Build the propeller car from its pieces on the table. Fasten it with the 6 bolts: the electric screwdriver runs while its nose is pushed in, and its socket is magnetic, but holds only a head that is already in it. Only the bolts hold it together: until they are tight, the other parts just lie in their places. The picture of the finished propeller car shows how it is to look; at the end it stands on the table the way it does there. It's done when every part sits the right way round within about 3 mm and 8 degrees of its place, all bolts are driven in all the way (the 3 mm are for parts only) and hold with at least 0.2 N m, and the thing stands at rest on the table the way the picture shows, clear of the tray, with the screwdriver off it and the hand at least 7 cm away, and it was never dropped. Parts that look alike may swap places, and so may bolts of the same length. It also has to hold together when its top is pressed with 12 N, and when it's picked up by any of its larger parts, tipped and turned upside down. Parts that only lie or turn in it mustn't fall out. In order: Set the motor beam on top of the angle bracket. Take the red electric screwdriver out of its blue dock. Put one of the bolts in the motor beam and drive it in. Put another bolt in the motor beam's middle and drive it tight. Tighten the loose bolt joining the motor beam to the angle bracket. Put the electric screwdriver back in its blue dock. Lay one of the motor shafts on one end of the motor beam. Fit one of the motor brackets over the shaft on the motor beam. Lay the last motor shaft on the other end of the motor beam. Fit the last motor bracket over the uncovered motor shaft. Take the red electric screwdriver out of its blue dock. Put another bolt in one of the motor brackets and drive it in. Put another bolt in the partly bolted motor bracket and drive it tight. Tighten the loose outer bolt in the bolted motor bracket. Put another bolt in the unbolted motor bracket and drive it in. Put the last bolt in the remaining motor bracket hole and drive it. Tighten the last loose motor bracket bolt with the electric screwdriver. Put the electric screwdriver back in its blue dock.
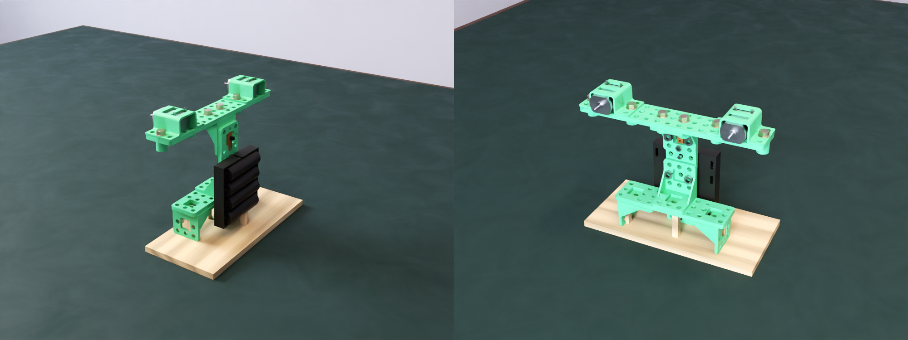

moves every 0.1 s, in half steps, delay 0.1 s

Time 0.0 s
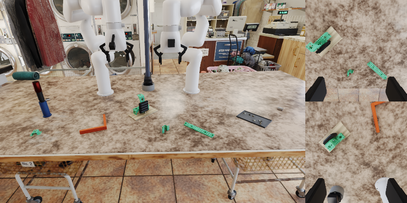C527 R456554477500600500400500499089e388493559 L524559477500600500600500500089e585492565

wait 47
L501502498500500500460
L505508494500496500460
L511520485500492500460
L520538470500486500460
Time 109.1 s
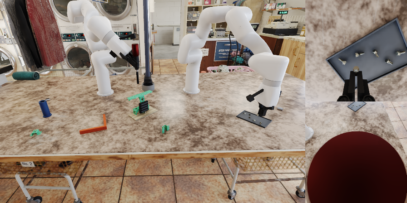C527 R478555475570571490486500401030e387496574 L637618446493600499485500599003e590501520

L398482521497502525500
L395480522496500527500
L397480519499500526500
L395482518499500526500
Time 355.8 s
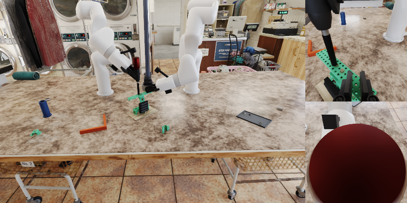C527 R478572474572568488486498401029e402494574 L493597483406533510511501599012e570492538

hold
hold
hold
hold
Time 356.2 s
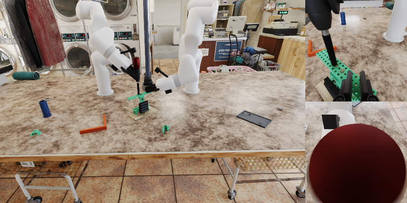C527 R478572474572568488486498401029e402494574 L493597483406533510511501599012e570492538

hold
hold
hold
hold
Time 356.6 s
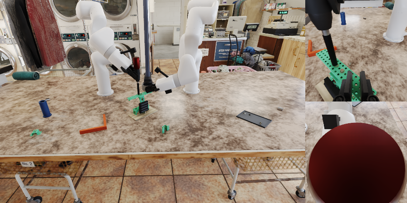C527 R478572475572568489486499401029e402494574 L493597483406533510511501599012e570492538

hold
hold
hold
hold
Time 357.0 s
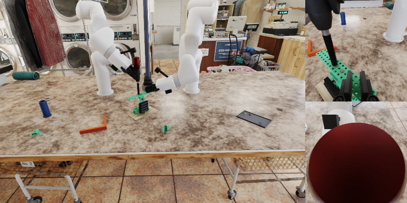C527 R478572474572568489486499401029e402494574 L493597483406533510511501599012e570492538

hold
hold
hold
hold
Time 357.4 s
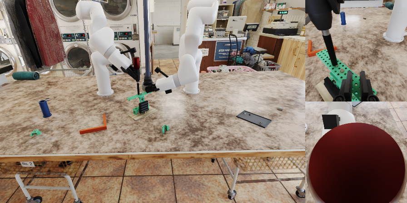C527 R478572474572568489486499401029e402494574 L493597483406533510511501599012e570492538

hold
hold
hold
hold
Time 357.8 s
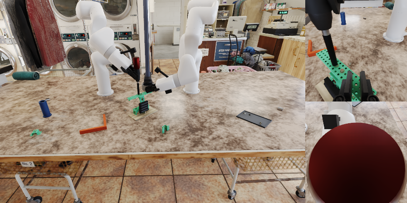C527 R478572475572568489486499401029e402494574 L493597483406533510511501599012e570492538

hold
hold
hold
hold
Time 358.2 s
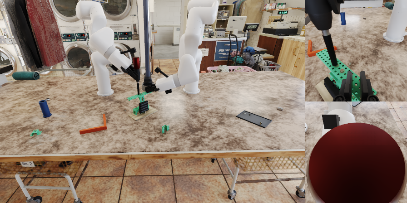C527 R478572475572568489486499401029e402494574 L493597483406533510511501599012e570492538

hold
hold
hold
hold
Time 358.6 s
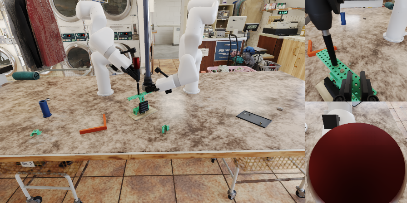C527 R478572474572568489486499401029e402494574 L493597483406533510511501599012e570492538

hold
hold
hold
hold
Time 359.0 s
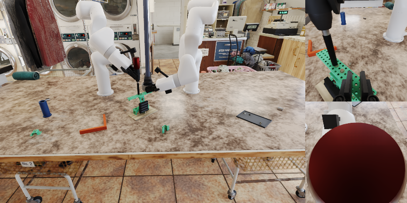C527 R478572475572568489486499401029e402494574 L493597483406533510511501599012e570492538

hold
hold
hold
hold
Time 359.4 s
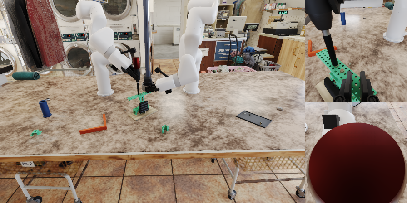C527 R478572475572568489486499401029e402494574 L493597483406533510511501599012e570492538

hold
hold
hold
hold
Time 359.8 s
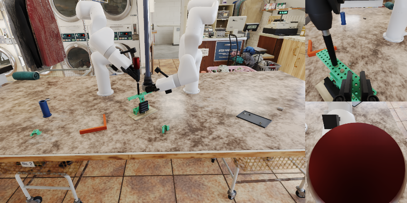C527 R478572475572568489486499401029e402494574 L493597483406533510511501599012e570492538

hold
hold
hold
hold
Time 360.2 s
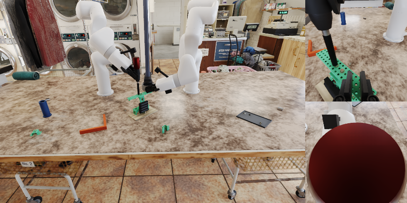C527 R478572475572568489486499401029e402494574 L493597483406533510511501599012e570492538

hold
hold
hold
hold
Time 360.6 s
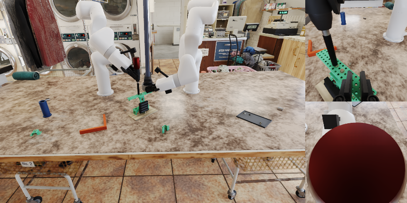C527 R478572475572568489486499401029e402494574 L493597483406533510511501599012e570492538

hold
hold
hold
hold
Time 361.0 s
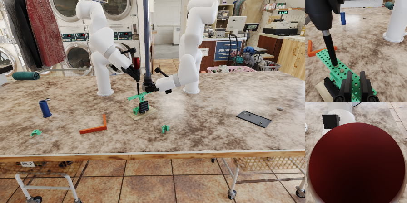C527 R478572475572568489486499401029e402494574 L493597483406533510511501599012e570492538

hold
hold
hold
hold
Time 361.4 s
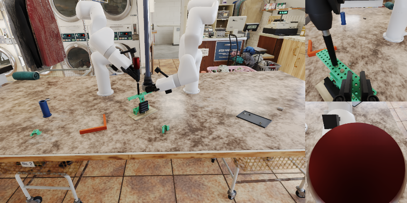C527 R478572475572568489486499401029e402494574 L493597483406533510511501599012e570492538

hold
hold
hold
hold
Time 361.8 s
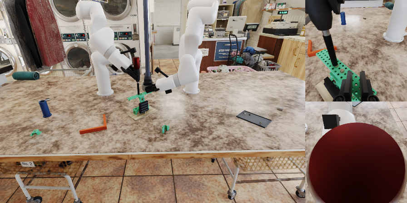C527 R478572475572568489486499401029e402494574 L493597483406533510511501599012e570492538

hold
hold
hold
hold
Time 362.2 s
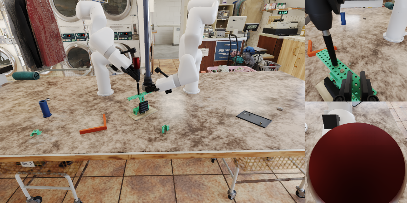C527 R478572475572568489486499401029e402494574 L493597483406533510511501599012e570492538

hold
hold
hold
hold
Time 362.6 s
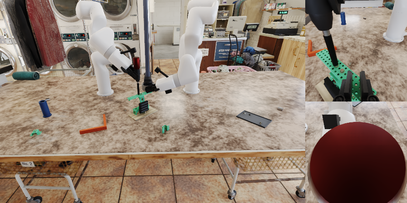C527 R478573475572568489486499401029e402494574 L493597483406533510511501599012e570492538

hold
hold
hold
hold
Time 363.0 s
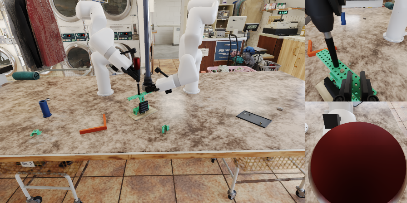C527 R478573475573568489486499401029e402493574 L493597483406533510511501599012e570492538

hold
R499508502
hold
hold
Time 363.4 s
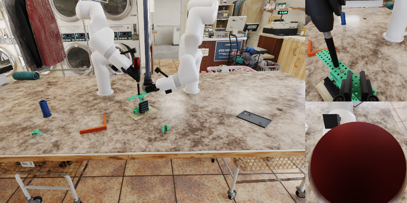C527 R478573475573568489486499401029e402493574 L493597483406533510511501599012e570492538

R499506502
R499504502499500502500
R500500500
R498496499
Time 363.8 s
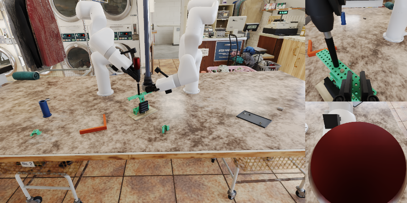C527 R478573475573568489486499401029e402494574 L493597483406533510511501599012e570492538

R498492499
R498486499
R500478500 L501506503
R498474499e507504514 L502502501
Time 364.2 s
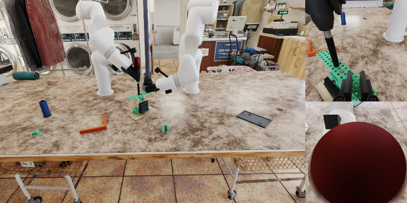C527 R478571475572568489486499401029e402494575 L493597483406533510511501599012e570492538

R500478500 L500498500
R500478500 L500494500
R499490502 L502488501
R499506502 L504482500
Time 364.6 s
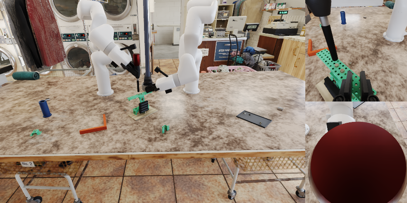C527 R478567475572569489486499401029e402495577 L493597483407534510511500599012e568492541

R501520503 L505480494
R502520501 L501478489
R500514500 L493488486
L482502487
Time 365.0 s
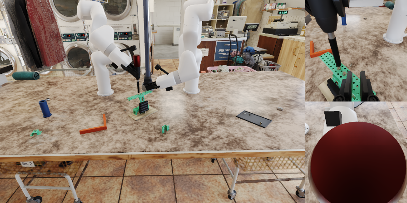C527 R478570475572569489486499401029e403494576 L493593482407534510511500599012e565491545

L481514493
L484516497
L491516500
L494510499
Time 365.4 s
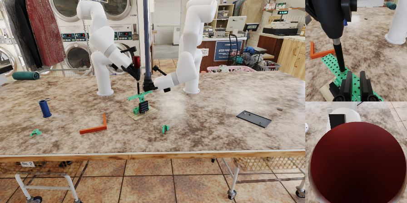C527 R478571475572569489486499401029e403494576 L490595481407534510511500599012e570492537

L498508499
L500508500e514502489
L502510501
L502510501
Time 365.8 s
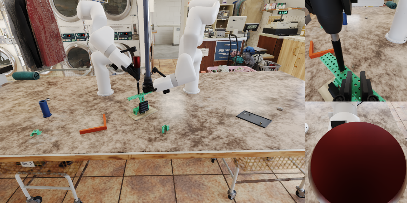C527 R478571475572569489486499401029e403494576 L489597481407534510511500599012e573493534

L500508500
hold
L501510503
hold
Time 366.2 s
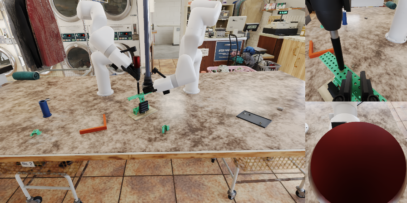C527 R478571475572569489486499401029e403494576 L489597481406534510511500599012e574493534

hold
hold
hold
hold
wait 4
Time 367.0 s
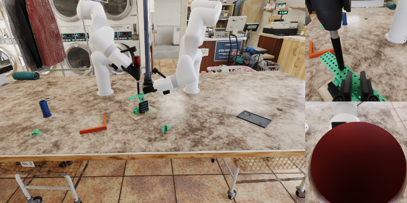C527 R478571475572569489486499401029e403494576 L489597481406533510511500599012e574493533

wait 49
R501502498
R503506499
R503508499
R501506498
R500506500
